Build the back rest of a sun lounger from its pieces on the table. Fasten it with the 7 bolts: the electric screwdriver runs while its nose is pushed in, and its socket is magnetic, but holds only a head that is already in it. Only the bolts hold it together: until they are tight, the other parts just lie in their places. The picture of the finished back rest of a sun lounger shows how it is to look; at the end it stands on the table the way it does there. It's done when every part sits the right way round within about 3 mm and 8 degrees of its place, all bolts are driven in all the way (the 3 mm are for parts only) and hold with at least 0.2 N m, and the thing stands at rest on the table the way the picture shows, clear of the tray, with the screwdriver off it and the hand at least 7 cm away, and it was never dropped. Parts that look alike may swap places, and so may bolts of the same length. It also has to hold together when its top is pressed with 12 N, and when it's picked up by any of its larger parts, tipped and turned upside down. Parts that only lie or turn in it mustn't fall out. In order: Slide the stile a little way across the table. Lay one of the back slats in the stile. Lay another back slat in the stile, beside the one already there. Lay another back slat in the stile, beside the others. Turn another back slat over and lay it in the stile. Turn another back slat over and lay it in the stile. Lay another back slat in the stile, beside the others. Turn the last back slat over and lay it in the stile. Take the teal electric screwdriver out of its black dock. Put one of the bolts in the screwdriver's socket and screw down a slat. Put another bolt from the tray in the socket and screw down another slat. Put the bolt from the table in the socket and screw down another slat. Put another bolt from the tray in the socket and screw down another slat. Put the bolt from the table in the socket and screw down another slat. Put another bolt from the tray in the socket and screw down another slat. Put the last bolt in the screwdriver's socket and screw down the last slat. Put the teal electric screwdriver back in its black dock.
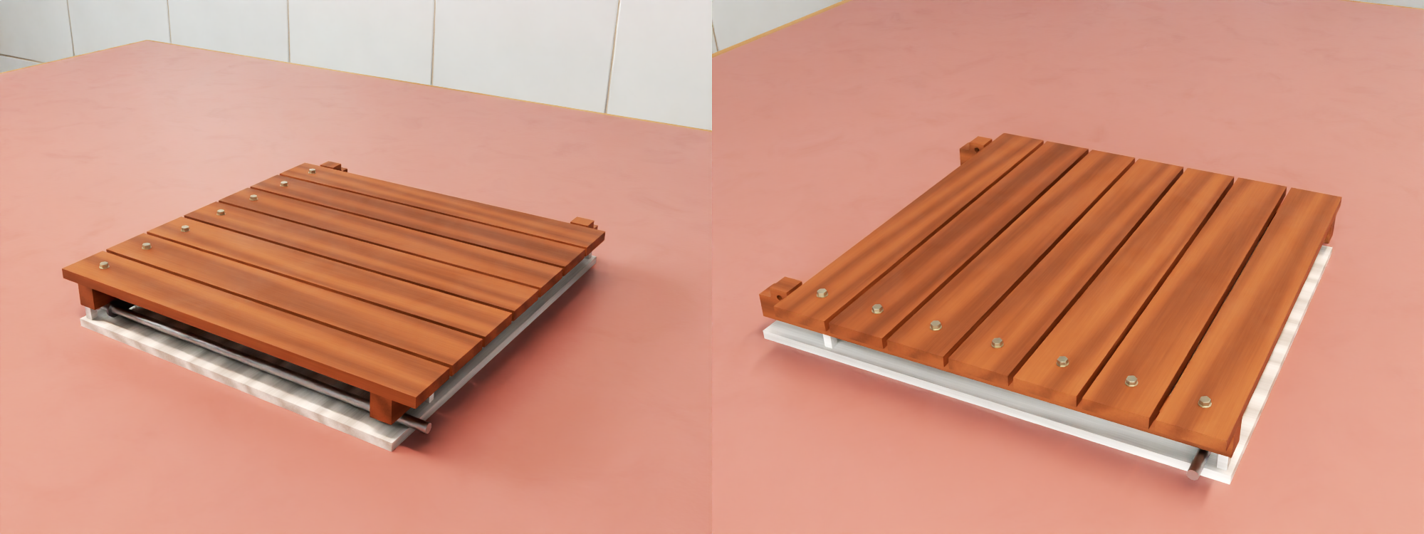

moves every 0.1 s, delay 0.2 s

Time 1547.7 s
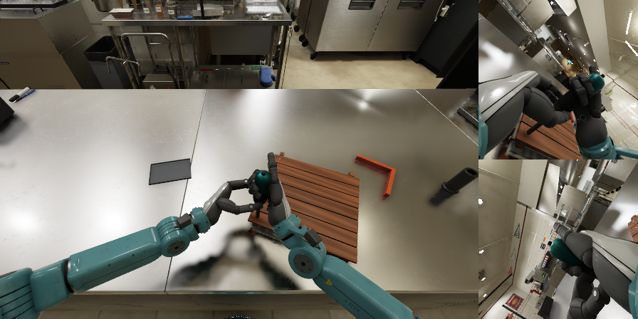C548 R501593319410461522525498597000t567596578i520529579m505526564e589610237 L512612317599493491491500400027t516475624i522432625m504434625e405600259 E500548

hold
hold
hold
hold
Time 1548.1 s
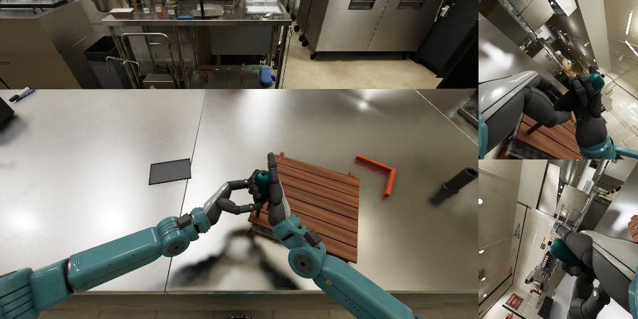C548 R501593320410461522525498597000t567596578i520529579m505525564e589610237 L512612317599493491491500400027t516475624i522432625m504434625e405600259 E500548

hold
hold
L500501499
hold
